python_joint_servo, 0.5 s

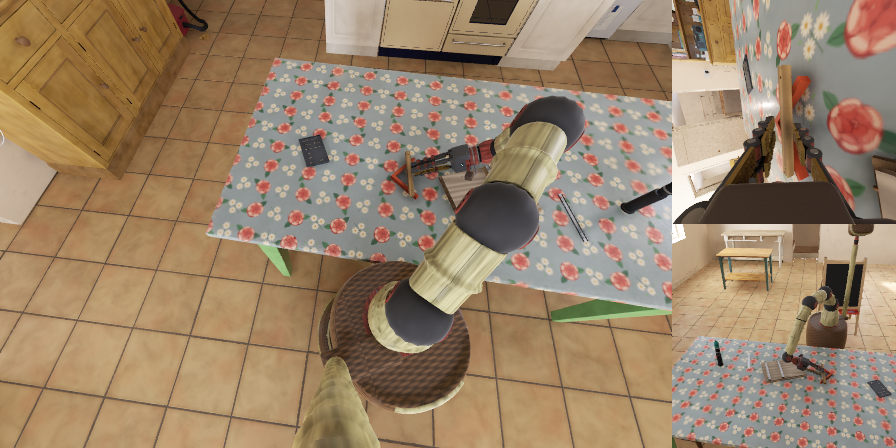R joints 55 44 33 67 47 84 -62, 494 -313 807, 31 82 -49, -17 -46 -87, 29. Torso joints 164. Base. Camera 33 166 1632, 38 -12 -92, -31 -95 0
arm.servo_j([0.957, 0.775, 0.582, 1.171, 0.819, 1.458, -1.076])
arm.gripper.move(0.029)
torso.move(0.164)
base.move(0.000, 0.000, 0.000)

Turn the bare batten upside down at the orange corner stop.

arm.servo_j([0.868, 0.515, 0.619, 1.343, 0.665, 1.143, -0.938])
arm.gripper.move(0.045)
